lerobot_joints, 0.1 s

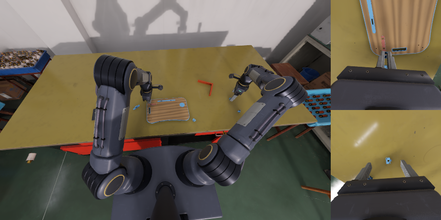R joints 42 50 14 55 -29 66 -81, 514 -560 60, 0 0 -100, 84 -55 0, 85. L joints -37 57 -32 88 10 46 89, 512 66 63, 0 0 -100, -98 17 0, 7. Torso joints 479. Base. Camera 41 -8 717, 51 -4 -86, -9 -100 0
{"right_j1.pos": 42.4, "right_j2.pos": 50.3, "right_j3.pos": 13.5, "right_j4.pos": 55.5, "right_j5.pos": -29.4, "right_j6.pos": 65.8, "right_j7.pos": -81.3, "right_grip.pos": 77, "left_j1.pos": -37.0, "left_j2.pos": 56.9, "left_j3.pos": -32.0, "left_j4.pos": 87.7, "left_j5.pos": 9.9, "left_j6.pos": 46.4, "left_j7.pos": 89.4, "left_grip.pos": 7, "t1.pos": 479.4, "forward.pos": 0.0, "left.pos": 0.0, "turn_left.pos": 0.0}

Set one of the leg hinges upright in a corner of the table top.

{"right_j1.pos": 42.4, "right_j2.pos": 50.3, "right_j3.pos": 13.5, "right_j4.pos": 55.5, "right_j5.pos": -29.4, "right_j6.pos": 65.8, "right_j7.pos": -81.3, "right_grip.pos": 77, "left_j1.pos": -37.3, "left_j2.pos": 57.5, "left_j3.pos": -32.5, "left_j4.pos": 87.1, "left_j5.pos": 10.7, "left_j6.pos": 46.7, "left_j7.pos": 91.6, "left_grip.pos": 4, "t1.pos": 479.4, "forward.pos": 0.0, "left.pos": 0.0, "turn_left.pos": 0.0}
